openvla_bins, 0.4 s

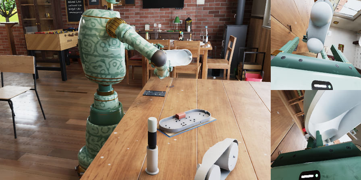R 254 -184 1724, 40 -31 86, 2 -94 -34, 4. L 212 -288 1849, 40 39 -83, -1 -90 -43, 110. Base. Camera 542, -2 -95 -32

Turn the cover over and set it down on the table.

119 119 147 152 103 127 0 130 131 122 107 125 125 255 128 128 128
